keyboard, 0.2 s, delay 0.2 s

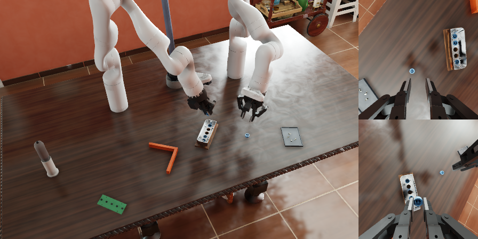R 74 966 1028, 35 93 14, 81 -22 -55, 18. L 251 1002 1027, -17 98 -6, -86 -12 50, 30. Camera 1132, -3 70 71, 100 4 0

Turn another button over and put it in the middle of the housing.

R> d1 f31 w2 k3 q4 j7 x6 L> d2 f21 s1 i1 q1 l2
